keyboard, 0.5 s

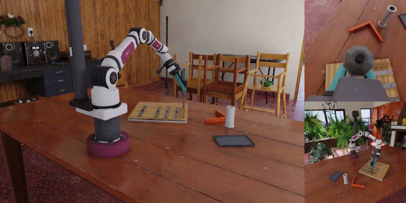R 177 311 1347, 52 84 -17, -31 0 -95, 34. Camera 457, 0 28 96, 100 1 0

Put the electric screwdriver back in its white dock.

> a1 r14 s1 x14
